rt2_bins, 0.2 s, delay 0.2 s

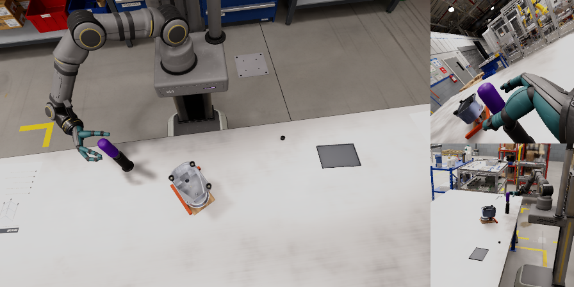R 408 -265 179, 20 96 -21, 98 -21 -1, 71, tips 13 -3 105, 17 80 107, 3 82 105. Base. Camera 801 108 870, -46 0 -89, 9 100 -4

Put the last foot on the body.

0 128 128 128 128 128 128 0 128 124 128 130 131 128 130 132 128 128 128 128
